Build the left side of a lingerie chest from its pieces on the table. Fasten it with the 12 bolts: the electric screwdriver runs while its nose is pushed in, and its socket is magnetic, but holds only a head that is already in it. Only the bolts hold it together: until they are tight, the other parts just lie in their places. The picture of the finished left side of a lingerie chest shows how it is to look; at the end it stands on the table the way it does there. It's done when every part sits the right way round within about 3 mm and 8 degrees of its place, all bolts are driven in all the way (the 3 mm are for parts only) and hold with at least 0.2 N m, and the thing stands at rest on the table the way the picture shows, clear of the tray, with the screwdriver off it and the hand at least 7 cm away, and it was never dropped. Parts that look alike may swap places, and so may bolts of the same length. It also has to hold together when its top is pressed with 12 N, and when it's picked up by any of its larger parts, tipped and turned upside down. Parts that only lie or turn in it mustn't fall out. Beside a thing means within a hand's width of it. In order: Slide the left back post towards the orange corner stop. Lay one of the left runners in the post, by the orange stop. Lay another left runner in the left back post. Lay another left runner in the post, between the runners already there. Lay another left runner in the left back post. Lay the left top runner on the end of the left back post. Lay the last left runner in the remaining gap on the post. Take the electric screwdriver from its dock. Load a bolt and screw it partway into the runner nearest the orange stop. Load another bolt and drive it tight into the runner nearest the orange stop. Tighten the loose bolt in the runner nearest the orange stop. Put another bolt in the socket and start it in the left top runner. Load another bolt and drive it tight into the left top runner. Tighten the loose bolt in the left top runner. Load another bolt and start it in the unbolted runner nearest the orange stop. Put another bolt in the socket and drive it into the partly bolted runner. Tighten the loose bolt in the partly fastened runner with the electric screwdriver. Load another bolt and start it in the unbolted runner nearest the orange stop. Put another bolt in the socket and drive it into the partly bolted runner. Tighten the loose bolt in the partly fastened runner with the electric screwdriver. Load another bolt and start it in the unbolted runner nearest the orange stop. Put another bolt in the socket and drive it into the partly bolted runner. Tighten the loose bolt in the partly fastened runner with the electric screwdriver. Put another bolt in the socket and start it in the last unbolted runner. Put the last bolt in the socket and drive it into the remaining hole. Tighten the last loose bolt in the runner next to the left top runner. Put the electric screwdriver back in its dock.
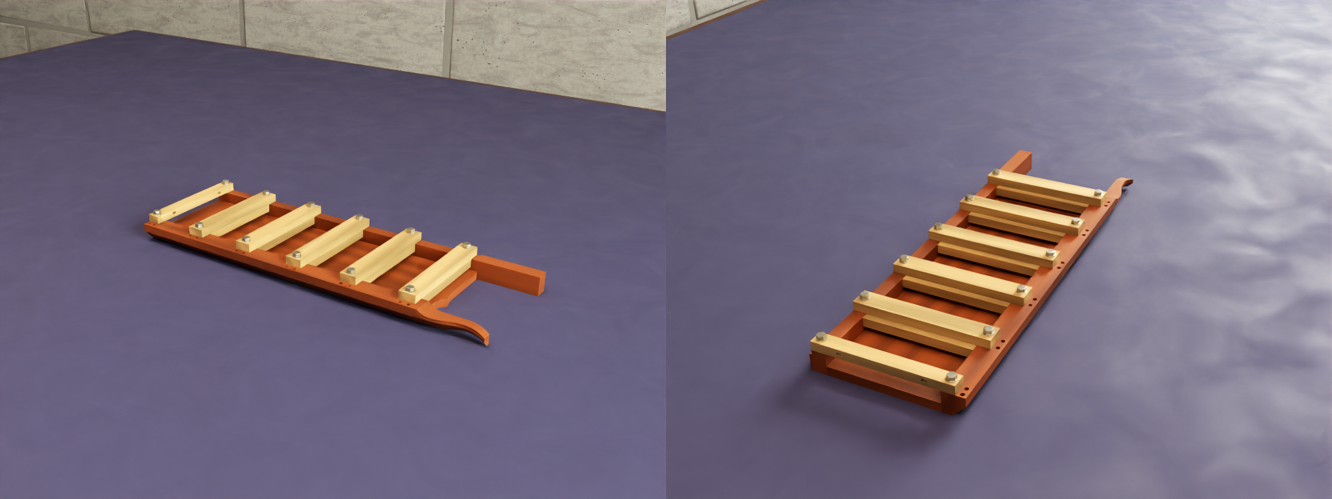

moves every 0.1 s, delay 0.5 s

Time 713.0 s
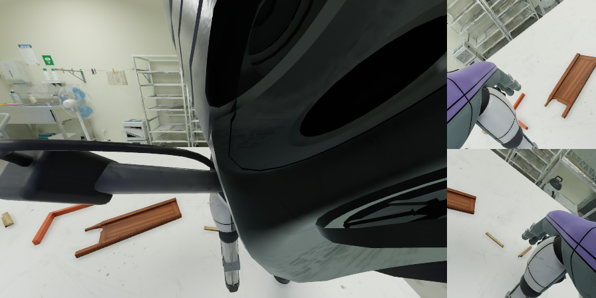C524 R501547288500600500499500600096t515488623i521606624m504606625r487607622e569513292 L385532291500600500501500400096t515512623i521394624m504394625r487393622e373542222 E500524

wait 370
R500498500 L500498500
R500492500 L500492499
R500484499e501484497 L500484499
R500476499501500500500e501476496 L500476499501500500500
R500470500e501471496 L500470500
R500469500e501471497 L500469500
R500468500e501469496 L500468500
R500468500e501469497 L500467500
R500471500e501472498 L500470500
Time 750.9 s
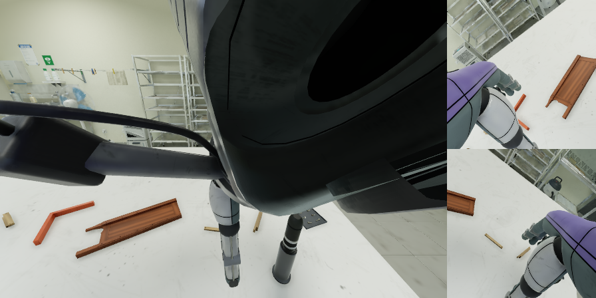C524 R503543287500600501500499600096t515488623i521606624m504606625r487607622e571510289 L386529291500600500500500400096t515512623i521394624m504394625r487393622e374538223 E500524

R500477500e501478499 L500477500
R500485501 L500486501e501486501
R501495501499500500500e501494502 L500495502499500500500
L500500501e501500504
R500497500e501493502
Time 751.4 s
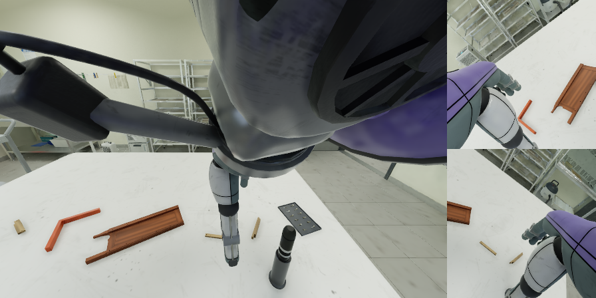C524 R498537291500600501500499600096t515488623i521606624m504606625r487607622e566506291 L381522295500600500500500400096t515512623i521394624m504394625r487393622e370530225 E500524

R500502500e500498504
Le500500502
Re500496504
hold
hold
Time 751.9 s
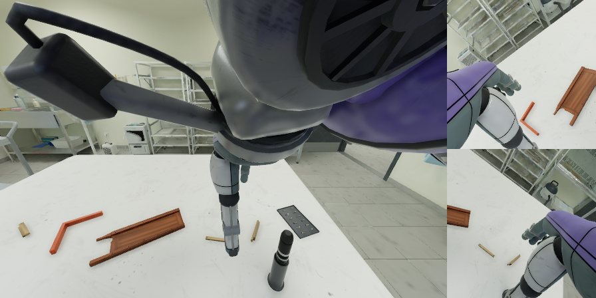C524 R502542293500600500501500600096t515488623i521606624m504606625r487607622e570513291 L385528298500600499499499400096t515512623i521394624m504394625r487393622e373535227 E500524

hold
hold
hold
hold
hold
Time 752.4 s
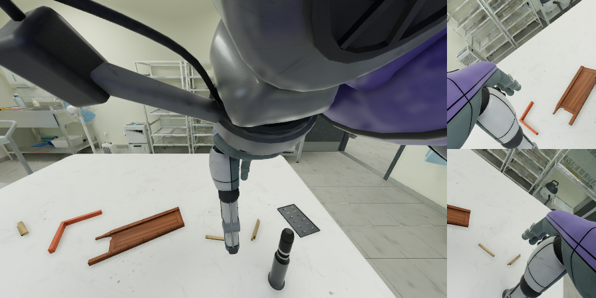C524 R505537293500600501501499600096t515488623i521606624m504606625r487607622e574507291 L389523299500600500499500400096t515512623i521394624m504394625r487393622e376530229 E500524

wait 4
R500498500 L500497499
R500490499 L500490499e500491498
R500481499501500500500 L500481499501500500500e500481496
R500476499 L501476499e500474494
R500480500 L500479500e500475494
R500487501499500500500e499492500 L500487501
R500496502 L500497502499500500500
hold
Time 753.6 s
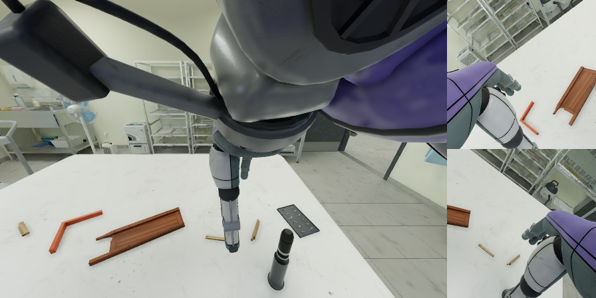C524 R501536293500600501501499600096t515488623i521606624m504606625r487607622e570507290 L385522297500600500500500400096t515512623i521394624m504394625r487393622e373530226 E500524

hold
hold
L500499500
hold
hold
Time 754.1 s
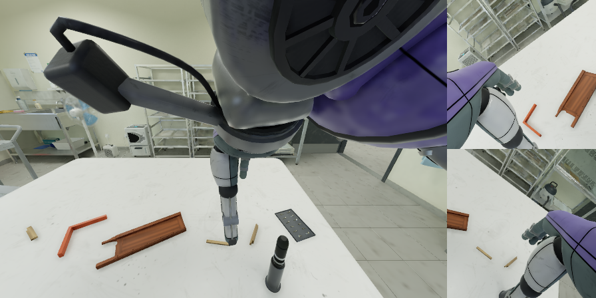C524 R501540297500600500501500600096t515488623i521606624m504606625r487607622e570511293 L385526302500600499499499400096t515512623i521394624m504394625r487393622e373532229 E500524

R500501498498500501500
R499504496496500502500
R498507494492500504500
R496509491489501506500e505507501
R495511487485501507500
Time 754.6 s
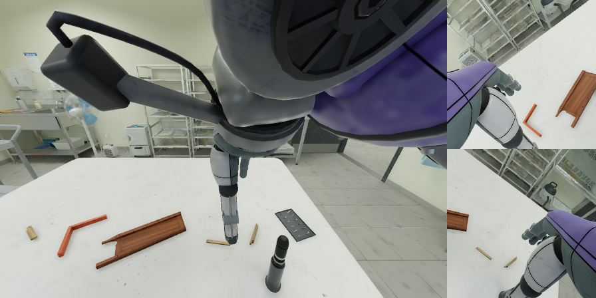C524 R501540297500600501501499600096t515488623i521606624m504606625r487607622e570511293 L385525302500600500499500400096t515512623i521394624m504394625r487393622e373531229 E500524

R494512483482502509500e508512501
R493513480478503511500
R492510476475504512500e512517500
R491507472471505513500
R491502470468507514500e514522499
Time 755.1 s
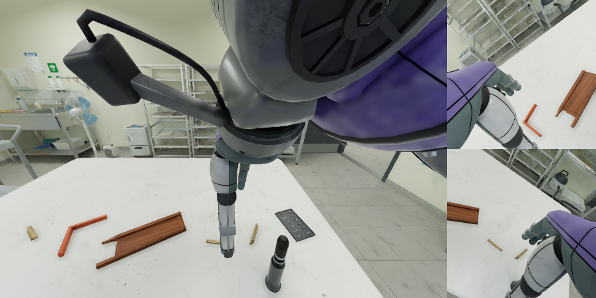C524 R499543292492599485501515599096t515488623i521606624m504606625r487607622e572515294 L385525302500600500499500400096t515512623i521394624m504394625r487393622e373531229 E500524

R490495467463509516500
R490488467459511516500e517526496
R491481470455512515500
R492469477452514514500e517528494
R494459484447516513500
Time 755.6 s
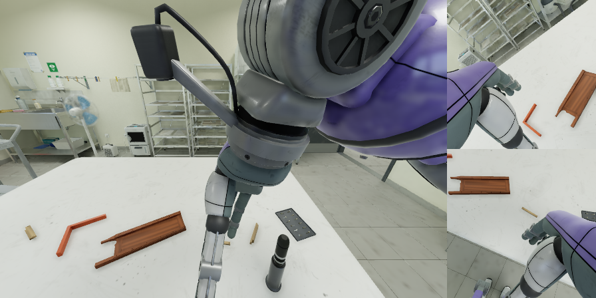C523 R496548275470578445500558582096t515488623i521606624m504606625r487607622e579525292 L386525298500600500500500400096t515512623i521394624m504394625r487393622e375532226 E500524

R497453496443517512500e519531488
R501448509440517510500
R505446526437517509500
R511450542433517507500e520531481
R516458557432515506500
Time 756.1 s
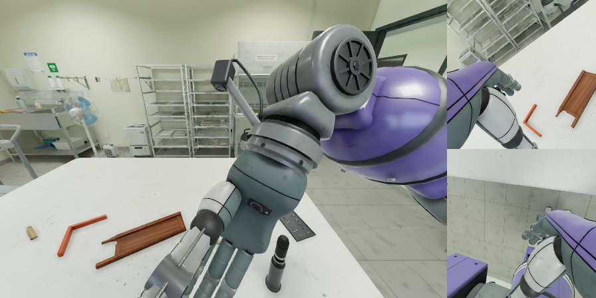C525 R491533259441508420491598516096t515488623i521606624m504606625r487607622e588539289 L386526297500600500500500400096t515512623i521394624m504394625r487393622e375532225 E500524

R523469571429513505500
R529484583427511505500e519526474
R534503590426509506500
R538521591425507507500e518520471
R541538588426507508500
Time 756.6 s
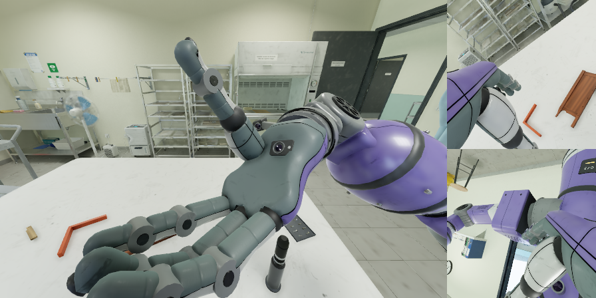C525 R493504275427435479470558425096t515488623i521606624m504606625r487607622e598554281 L386526297500600500500500400096t515512623i521394624m504394625r487393622e375532225 E500524

R542550581430508508500
R538556569437511506500
R533554554446512502500
R526547535457511497500e506500491
R523545523461509494500e505499493
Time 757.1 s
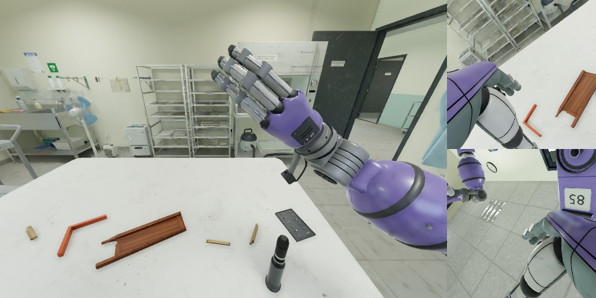C523 R510509325435465568457443430096t515488623i521606624m504606625r487607622e607566268 L386527299500600500500500400096t515512623i521394624m504394625r487393622e375533226 E500524

R520544511464505492500e503500495
R519542501466503492500e502500495
R519540493468502491500e504499495
R520535487471502490500e505496495
R523531483474502489500e506495494
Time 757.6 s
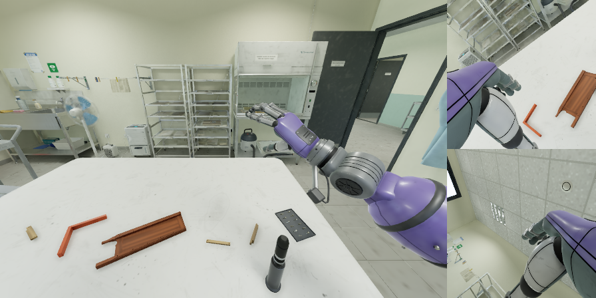C523 R527538351451536579452413510096t515488623i521606624m504606625r487607622e611567261 L386527299500600500500500400096t515512623i521394624m504394625r487393622e375533226 E500524

R525524480477503488500e506494494
R528522479478504488500e506493493
R529518479481505488500e505493494
R529515479483506488500e505493494
R527513479484505489500e504494495
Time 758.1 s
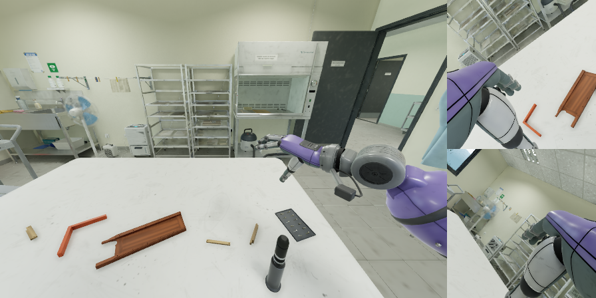C523 R537559346463579549441439554096t515488623i521606624m504606625r487607622e613566258 L386527299500600500500500400096t515512623i521394624m504394625r487393622e375533226 E500524

R524509480486505491500e504494496
R522507481487505492500
R519506483489504492500e502496498
R517503486491503493500
R513503488492503495500e501499499
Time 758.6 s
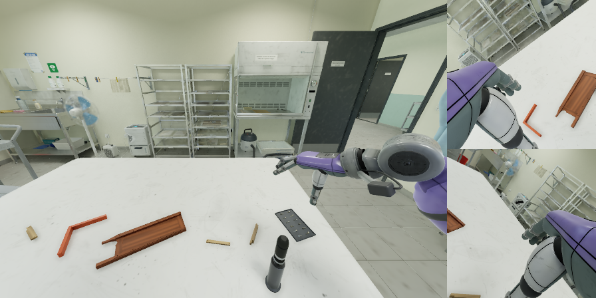C524 R550567337483595525439470573096t515488623i521606624m504606625r487607622e614563256 L385525301500600500499500400096t515512623i521394624m504394625r487393622e373532229 E500524

R511503490494502496500
R507501493496501497500
R504500496498501498500
hold
hold
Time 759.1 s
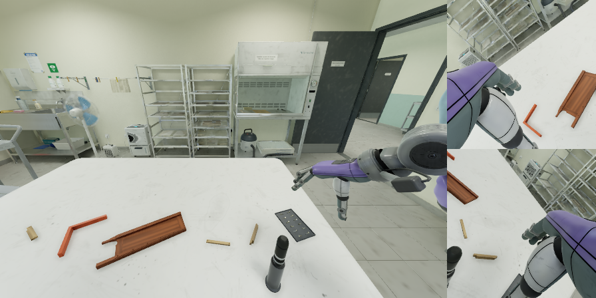C524 R562571327498600504443495582096t515488623i521606624m504606625r487607622e616560253 L385526302500600500499500400096t515512623i521394624m504394625r487393622e373532229 E500524

hold
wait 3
E500509
E500532
E500563
E500588
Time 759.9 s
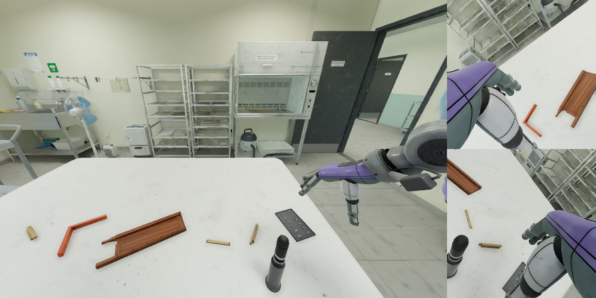C523 R565573323500600501443500582096t515488623i521606624m504606625r487607622e619560252 L386527299500600500500500400096t515512623i521394624m504394625r487393622e375533226 E500524

E500592
E500574
hold
hold
hold
hold
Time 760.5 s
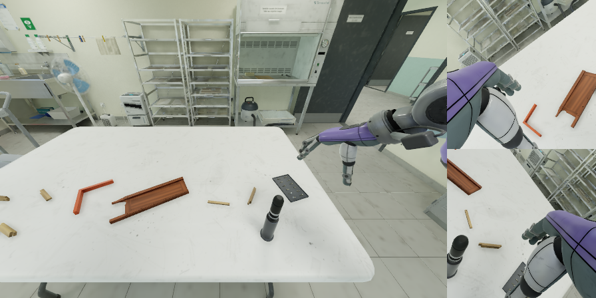C535 R564565325500600501443500582096t515488623i521606624m504606625r487607622e617553254 L385519301500600500500500400096t515512623i521394624m504394625r487393622e373525229 E500538

hold
hold
hold
hold
hold
hold
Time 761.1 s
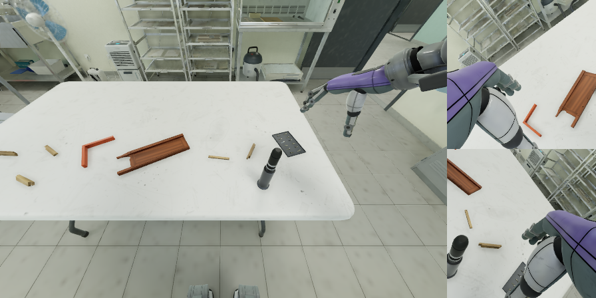C550 R567561329500600501442500582096t515488623i521606624m504606625r487607622e622549258 L389515303500600500501500400096t515512623i521394624m504394625r487393622e378522230 E500550

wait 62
L501505501501500499500t500495501i500505501m500505500r500505500
L505515505503499498500t500490501i500510501m500511500r500511500
L508527509504497497500t500489501i500512501m500512500r500512500
L510538512506496495500t500487500i500512500m500512500r500512500
L511545513508495494500t500488500i500511500m500512500r500512500
L513549514509495493500t500488500i500511500m500512500r500512500
L514550514508495493500t500487500i500512500m500512500r500512500
L515549514507494494500t500488500i500512500m500512500r500512500
L515548514507494495500t500490500i500512500m500512500r500512500e510535486
L516550516507494495500t500492500i500505500m500505500r500505500
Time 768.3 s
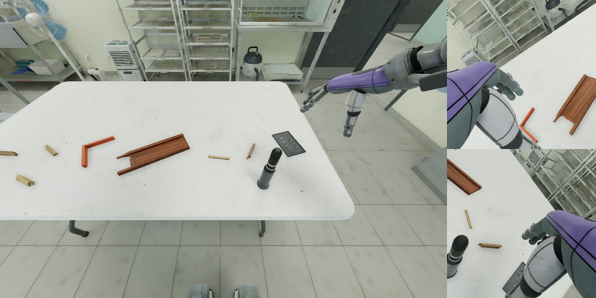C550 R568562329500600501442500582096t515488623i521606624m504606625r487607622e622549258 L392528307505600507506507400074t515498624i521409626m504408625r488408622e378536228 E500550

L515549517506494495500t500498500i500504500m500505500r500505500
L516549518504494495500t500497500i500502500
L516547518503494496500i500504499
L518545518502493498500t501488497i500508498m500504499
L519544518502493499500t500499500i501500500m500501500
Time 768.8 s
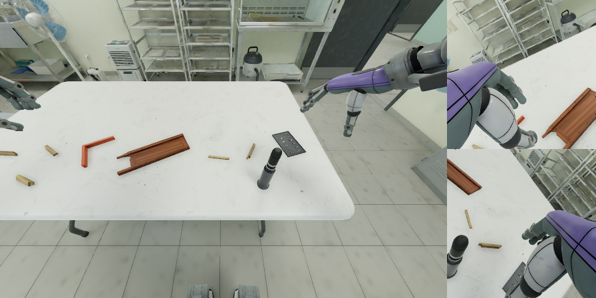C551 R566562326500600501443500582096t515488623i521606624m504606625r487607622e619549255 L398553314514597521516519403038t515480624i521427626m504427625r488427622e380557221 E500550

L520546520501493500500i500498501m500499500e509516514
L519545522499494500500
L519544523498494501500m500499500
L520546524496493503500
L519544525495493504500
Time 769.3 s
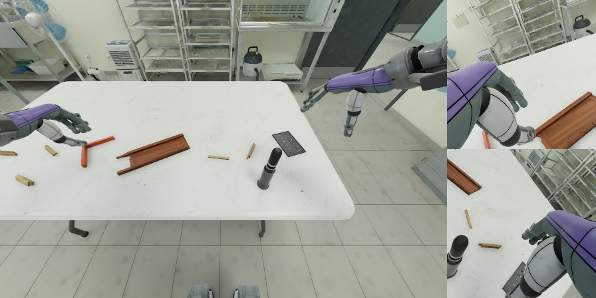C550 R562561324500600501443500582096t515488623i521606624m504606625r487607622e616549253 L402574322517594528526523406028t515475624i521432625m504431625r488430622e379563218 E500550

L519543526494493506500
L520542526494494507500
L519539523493494508500
L514534518493495508500
L509530513493496507500
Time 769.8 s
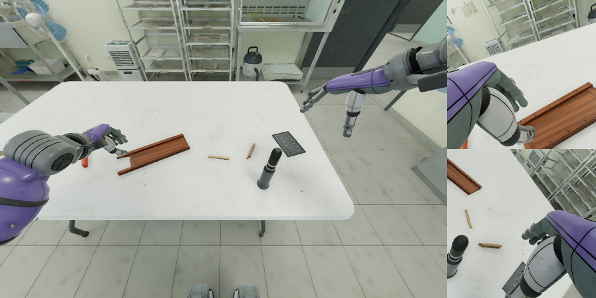C551 R566562326501600501443500582096t515488623i521606624m504606625r487607622e619549255 L417601335512596527538521410031t515476624i521431626m504430625r488430622e393578234 E500550

L504527507495497505500
L501520503497498503500
hold
hold
L500500500
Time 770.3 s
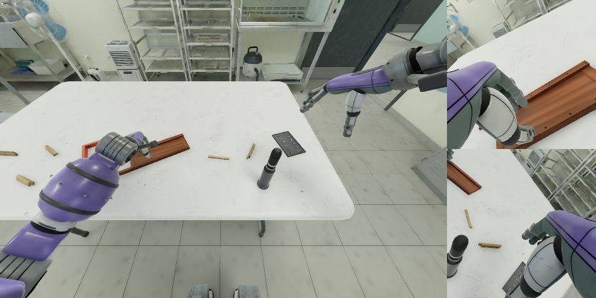C550 R567562329501600501442500582096t515488623i521606624m504606625r487607622e622549258 L427621347497599516546515412031t515476624i521431626m504430625r488430622e411589250 E500550

hold
hold
hold
hold
hold
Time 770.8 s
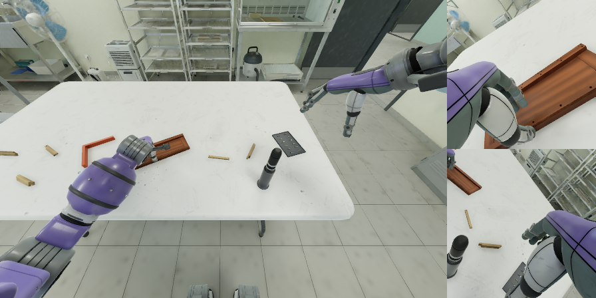C550 R567562329500600501442500582096t515488623i521606624m504606625r487607622e622549258 L427628349493599512547514413031t515476624i521431626m504430625r488430622e414590251 E500550

hold
L500502499
L500506498
L500509498
L501510499
L501509499
L500508499
L499506499
L500504500
L500503500
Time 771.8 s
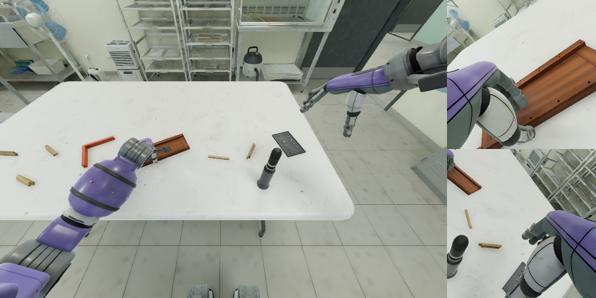C550 R567562329500600501442500582096t515488623i521606624m504606625r487607622e622549258 L427631348493599512547514413031t515476624i521431626m504430625r488430622e414591250 E500550

hold
R500500501
hold
hold
Lt500497500i500504500m500503500r500503500
Lt500495500i500506500m500505500r500505500
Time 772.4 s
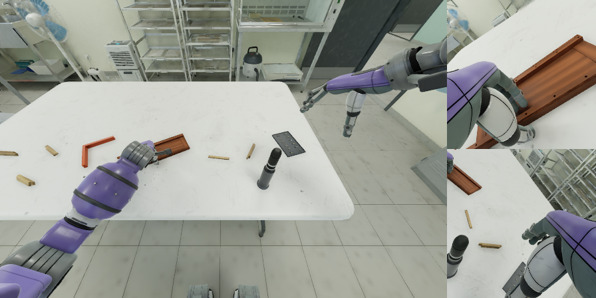C550 R568562329500600501442500582096t515488623i521606624m504606625r487607622e622549258 L428633348494599512547513413030t515476624i521431626m504430625r488430622e415592250 E500550

Li500506500r500505500
L499503500t501495500i500506500m500505500r500505500
Lt501495500i500506500m500505500r500505500
L499503500t500495500i500506500m500505500r500505500
Lt500495500i500507499m500505500r500505500
Lt500495500i500507499m500505500r500505500
Lt500495500i500508499m500505500r500505500
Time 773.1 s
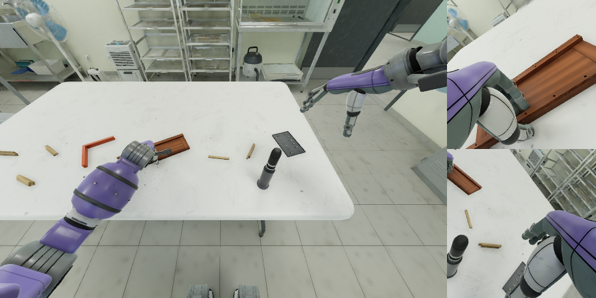C550 R568562329500600501442500582096t515488623i521606624m504606625r487607622e622549258 L428633348494599512547513413022t515473624i521437626m504435625r488435622e415592250 E500550

Lt500500499m500505500r500505500
Li500507499m500503500r500503500
L500502499t501492498i499505498m500501499r500502499
L500501498t501485496i499507497m500502498r500503499
Lt502480494i499509496m500503498
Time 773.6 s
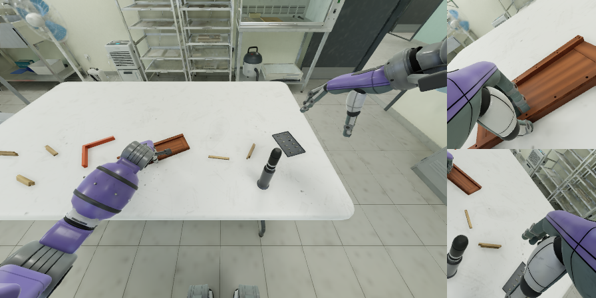C550 R568562329500600501442500582096t515488623i521606624m504606625r487607622e622549258 L427633348493599513547514413009t515467625i521443626m504443625r488443622e415592250 E500550

Lt502482495m500504498r501503499
Lt501483495i499510496r501505498
Lt501484495
hold
hold
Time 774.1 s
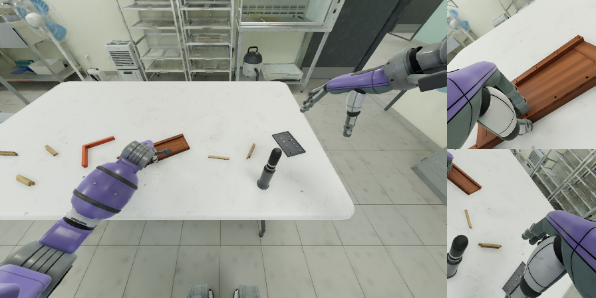C550 R568562329500600501442500582096t515488623i521606624m504606625r487607622e622549258 L427633348493599512547514413006t515466624i521444626m504444625r487444622e415591250 E500550

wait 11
L498501500
L493501503500502500500
L486501506500505500500
L477501510500507500500t500484494
L471500513500509500500
L468500515500510500500
L468500516500511500500
L472500514500510500500
L476500512500508500500
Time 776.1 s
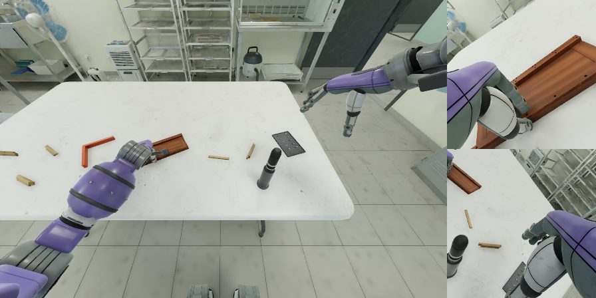C550 R567562329500600501442500582096t515488623i521606624m504606625r487607622e622549258 L425633349494599512544513411006t515466625i521445626m504444625r487445622e413590250 E500550

L483500509501506500500
L488499506501504500500
L493499504t499484495
hold
hold
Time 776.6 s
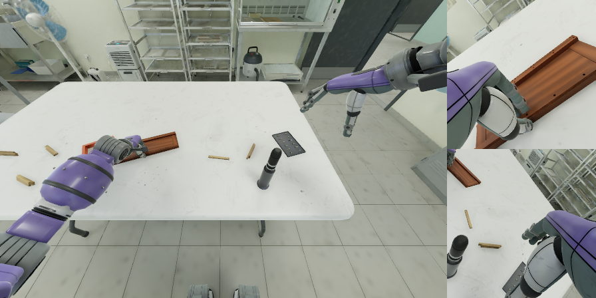C550 R568562329500600501442500582096t515488623i521606624m504606625r487607622e622549258 L409633356496599512527513404006t516466624i520445626m504445625r488446622e404582253 E500550

hold
hold
hold
hold
hold
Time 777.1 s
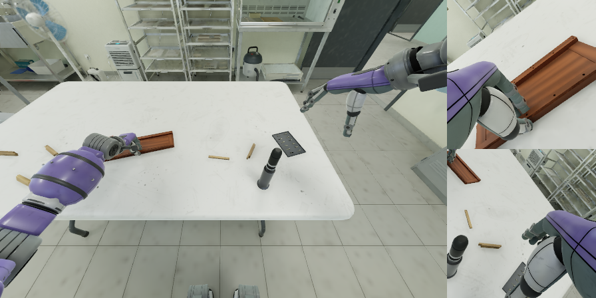C551 R566562326500600501443500582096t515488623i521606624m504606625r487607622e619549255 L404633357497599513521513403006t515466624i520445626m504445625r488446622e401580253 E500550

hold
hold
hold
Lt499484495
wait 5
L500500500500501500500
L500500502500503500500
L500500505500504501500
L500500506500505501500
L501500506500505500500t498484495
L499501505
L499501504
L499501504
L499502503r500502499
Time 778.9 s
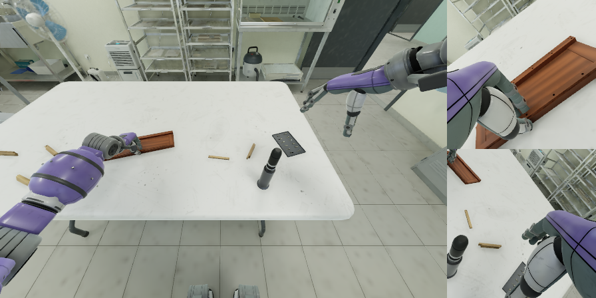C550 R568562329500600501442500582096t515488623i521606624m504606625r487607622e622549258 L405633360497599513518513403006t515466624i520444626m504445625r488446621e403579256 E500550

Lm500502499
L500502501
hold
hold
Lt499483494
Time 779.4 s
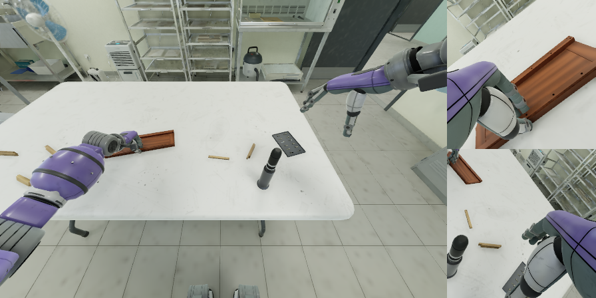C550 R568562329500600501442500582096t515488623i521606624m504606625r487607622e622549258 L405633362498599513515513402006t515466625i520444626m504445625r488447621e404578258 E500550

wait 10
Lr500501499
hold
Lt499486496i500508498r500501500
Lt500495499i500503499m500501500r500501500
Lt500501500i500499500m500499500r500500501
Lt500501500r500499500
Lt500501500i500498500m500498500r500498500
Lt500502500i500497500m500497500r500497499
Lt500504499i500492500m500494500r500493500
Lt500508499i500487499m500491500r500491500
Lt500505499i500486499r500490501
hold
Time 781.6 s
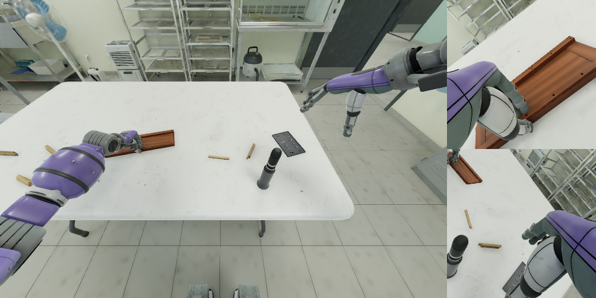C550 R568562329500600501442500582096t515488623i521606624m504606625r487607622e622549258 L405633362498599513515513402009t515469625i520444626m504444625r487446622e404578258 E500550

Lt501501501i500499501m500498501
L500499500t501501501i500503501
L500497500
L500492500
L501487500t500499500
